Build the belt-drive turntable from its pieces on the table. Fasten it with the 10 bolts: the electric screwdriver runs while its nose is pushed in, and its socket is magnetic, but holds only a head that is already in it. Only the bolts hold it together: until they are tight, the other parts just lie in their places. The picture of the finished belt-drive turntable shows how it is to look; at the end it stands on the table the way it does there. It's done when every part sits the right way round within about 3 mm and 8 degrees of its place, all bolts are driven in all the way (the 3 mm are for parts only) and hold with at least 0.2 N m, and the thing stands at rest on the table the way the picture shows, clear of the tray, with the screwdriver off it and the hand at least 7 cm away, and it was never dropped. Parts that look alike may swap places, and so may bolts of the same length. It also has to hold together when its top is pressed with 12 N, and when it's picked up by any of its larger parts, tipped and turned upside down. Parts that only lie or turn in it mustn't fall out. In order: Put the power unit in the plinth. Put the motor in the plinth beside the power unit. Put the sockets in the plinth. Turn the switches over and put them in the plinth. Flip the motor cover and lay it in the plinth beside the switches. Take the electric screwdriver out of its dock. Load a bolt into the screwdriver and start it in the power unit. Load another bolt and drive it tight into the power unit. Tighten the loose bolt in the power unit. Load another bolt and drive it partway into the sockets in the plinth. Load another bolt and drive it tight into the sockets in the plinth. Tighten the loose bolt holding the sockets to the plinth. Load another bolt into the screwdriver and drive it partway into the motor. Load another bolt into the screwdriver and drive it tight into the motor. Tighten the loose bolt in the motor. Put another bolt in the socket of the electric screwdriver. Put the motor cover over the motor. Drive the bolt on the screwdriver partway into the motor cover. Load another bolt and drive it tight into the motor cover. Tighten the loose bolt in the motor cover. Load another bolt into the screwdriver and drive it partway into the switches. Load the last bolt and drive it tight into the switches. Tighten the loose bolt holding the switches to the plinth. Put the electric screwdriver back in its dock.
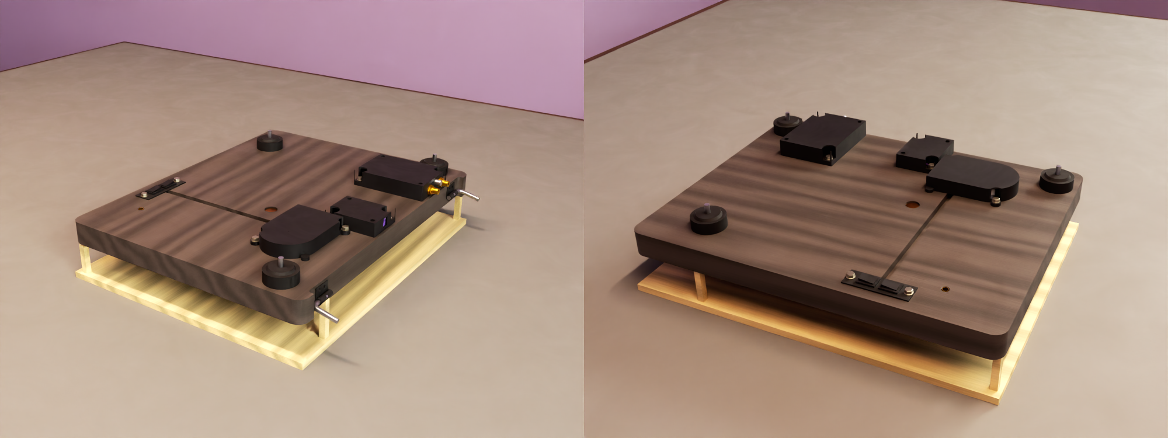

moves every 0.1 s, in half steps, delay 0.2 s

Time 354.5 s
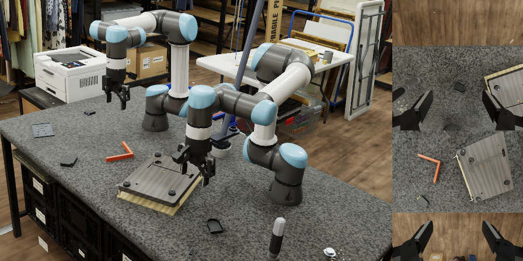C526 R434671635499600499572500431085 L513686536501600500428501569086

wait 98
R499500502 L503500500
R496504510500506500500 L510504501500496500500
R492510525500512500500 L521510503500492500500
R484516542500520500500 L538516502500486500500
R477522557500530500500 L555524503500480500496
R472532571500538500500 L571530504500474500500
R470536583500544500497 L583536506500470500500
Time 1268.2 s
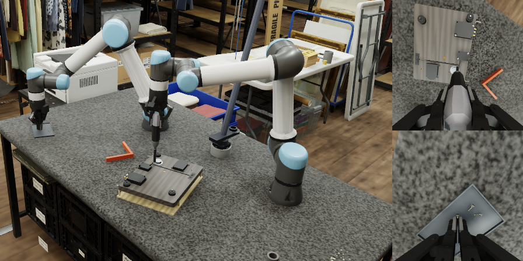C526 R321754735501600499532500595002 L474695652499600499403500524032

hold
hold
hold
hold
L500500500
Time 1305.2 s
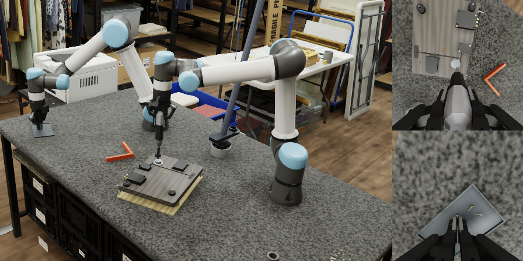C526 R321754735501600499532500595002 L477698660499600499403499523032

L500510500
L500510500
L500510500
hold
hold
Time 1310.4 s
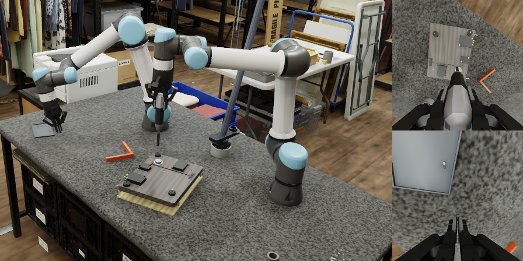C526 R351746717526596494578483560002 L477671644499600499403499523032

R584486444515546471500 L501502498
R582488447517544472500 L500502500
R585488449518544470500 L500502500
R587488449519542472500 L500502500
R586488448522542472500
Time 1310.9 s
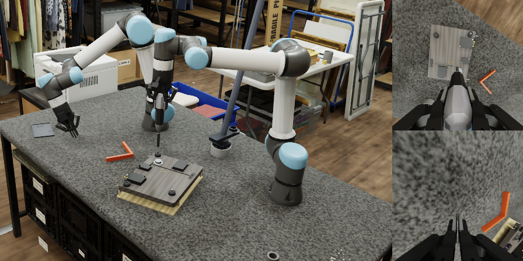C526 R377743700547588489588455514002 L477671642499600499403499523032

R585488449524540470500
R586488448525540469500 L500498500
R585488449526538470500
R582486449528536468500
R584486446529534470500
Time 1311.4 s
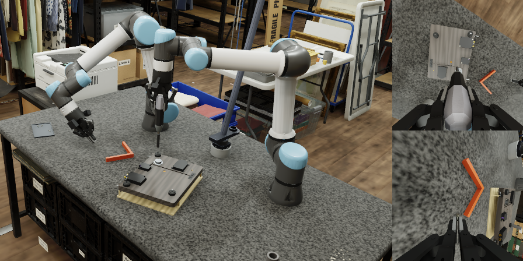C526 R401739686564576485570435469002 L477672642499600499403499523032

R583488445529532470500
R584488446533532468500 L500498500
R583488448533532468500
R584488446533530468500
R586488448535528467500
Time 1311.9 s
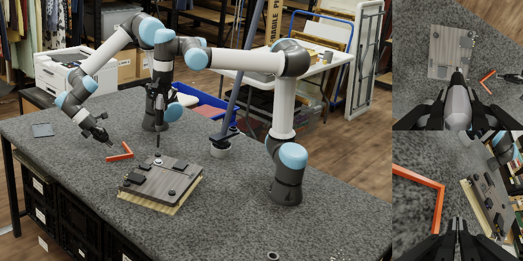C526 R425736672578560482535435432002 L477672642499600499403499523032

R586490448538526466500
R583490448538522466500
R584490446538520466500
R584490446539520468500
R580490451536518471500
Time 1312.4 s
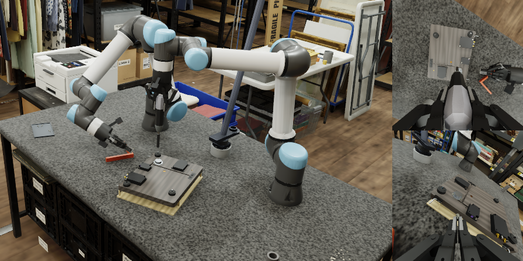C526 R448733658588542480499459409002 L477672642499600499403499523032

R570490457531514474500
R557494465524512479500
R545496473517508483500
R530498481511506491500
R518498489
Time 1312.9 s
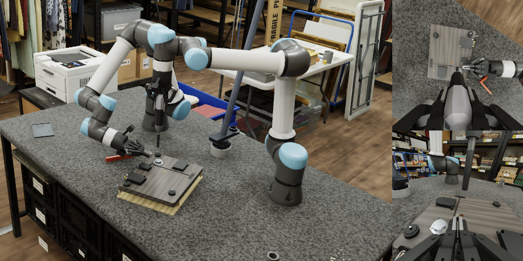C526 R469730646594526478479493402002 L477672642499600499403499523032

R510500495501502498500
R507500498
R504500498
hold
hold
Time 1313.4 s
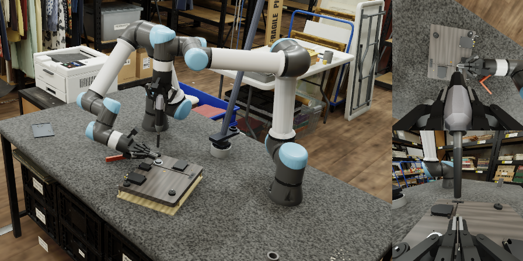C526 R474730643595522477476499403002 L477672642499600499403499523032

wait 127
L500500500
L498512499
L498524499
L500526500
L500522500
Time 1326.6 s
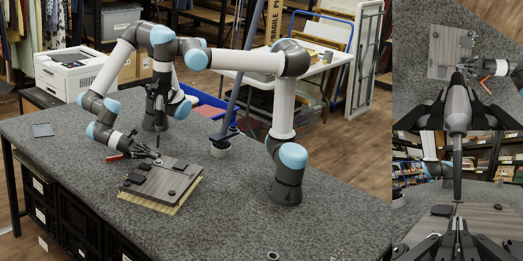C526 R474730643595522477476499403002 L477673642499600499403499523032

L500516500
L499510502
R500498500 L502504501
L502502501
L500500500
